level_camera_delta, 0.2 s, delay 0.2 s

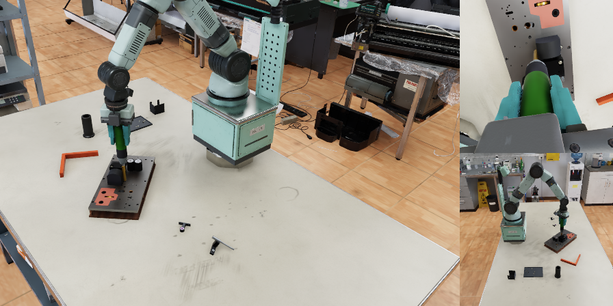R -318 728 1175, 0 100 0, -100 0 3, 34. Camera 933, 3 54 84, 100 -5 0

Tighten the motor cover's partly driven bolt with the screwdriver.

R500502500500500500466
